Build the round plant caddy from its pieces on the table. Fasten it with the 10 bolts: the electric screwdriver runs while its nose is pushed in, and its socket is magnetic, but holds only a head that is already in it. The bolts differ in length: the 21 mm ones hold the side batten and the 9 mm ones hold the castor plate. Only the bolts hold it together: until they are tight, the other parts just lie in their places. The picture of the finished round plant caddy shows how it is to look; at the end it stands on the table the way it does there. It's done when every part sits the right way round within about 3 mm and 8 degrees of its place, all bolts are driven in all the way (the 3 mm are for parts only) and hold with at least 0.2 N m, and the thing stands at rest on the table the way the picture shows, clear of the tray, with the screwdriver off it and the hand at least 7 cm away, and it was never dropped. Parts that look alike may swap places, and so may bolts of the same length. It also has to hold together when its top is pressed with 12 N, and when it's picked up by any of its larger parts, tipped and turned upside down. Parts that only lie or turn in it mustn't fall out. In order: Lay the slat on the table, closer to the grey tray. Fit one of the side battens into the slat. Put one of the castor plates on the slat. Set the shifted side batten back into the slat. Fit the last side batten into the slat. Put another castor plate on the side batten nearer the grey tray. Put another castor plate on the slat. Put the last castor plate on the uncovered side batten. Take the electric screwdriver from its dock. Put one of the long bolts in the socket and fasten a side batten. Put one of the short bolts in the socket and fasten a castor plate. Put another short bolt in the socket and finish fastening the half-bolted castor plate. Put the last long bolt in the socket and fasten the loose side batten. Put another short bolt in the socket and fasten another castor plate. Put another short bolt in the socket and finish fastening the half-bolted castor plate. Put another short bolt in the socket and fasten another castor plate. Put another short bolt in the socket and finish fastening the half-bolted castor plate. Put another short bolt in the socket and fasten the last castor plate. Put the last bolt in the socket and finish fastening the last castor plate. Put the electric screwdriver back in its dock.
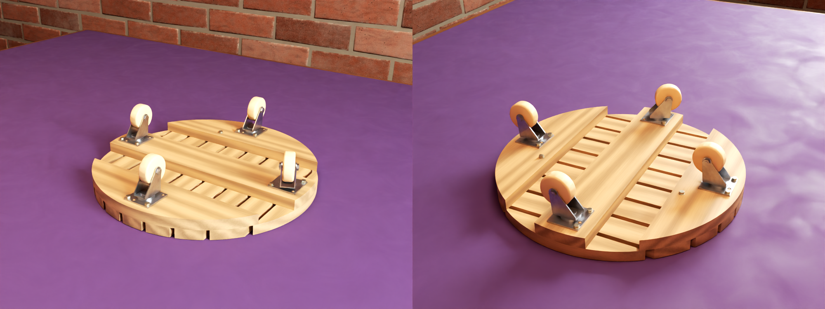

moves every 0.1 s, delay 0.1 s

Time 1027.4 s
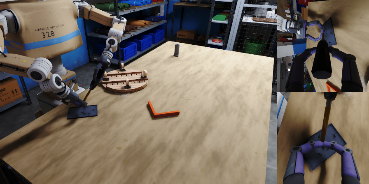C531 R427643456529582549589495455000t500493630i500505630e355566430 L443618481474557422505582558026t500521645i500479646e464568590

R498499502502506503500 L499498500502497504500
L499498500505494508500
L499498501502498503500
R499498502500500500500 L500498501496504495500
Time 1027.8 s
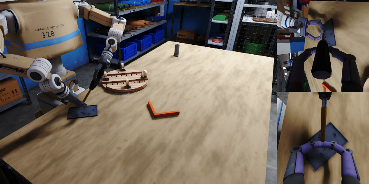C531 R426643456529582549586500449000t500493630i500505630e354567430 L443619480474558423497579561026t500521645i500479646e464568589

Rt500503499 L500498501493508490500
L500498502493509489500e502496500
L500498501495506493500
L500498501498502497500
